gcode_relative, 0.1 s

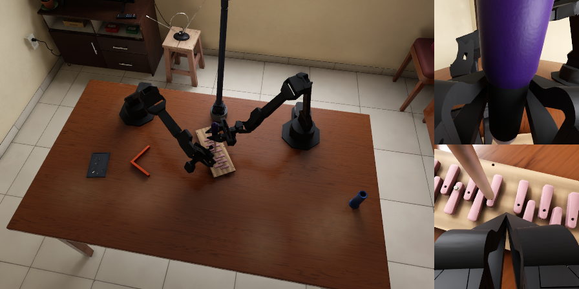R 303 19 29, -44 38 -82, 66 75 0, 0. L 277 -3 181, 41 -91 1, -91 -41 -1, 29. Camera 1114 200 1395, -54 -10 -83, -18 98 -1

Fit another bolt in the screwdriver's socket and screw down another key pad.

T2 G91 G1 X0.5 Y0.2 Z0.0 A0.0 B0.0 C0.0 S19.4
